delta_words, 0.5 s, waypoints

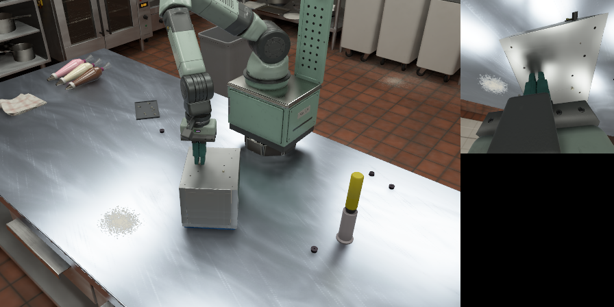R -87 728 1032, 0 100 -3, 100 0 -8, 6. Camera 892, 0 57 82, 100 0 0

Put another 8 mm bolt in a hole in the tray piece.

R right 9 down 2 near 6 cw 52 close 6
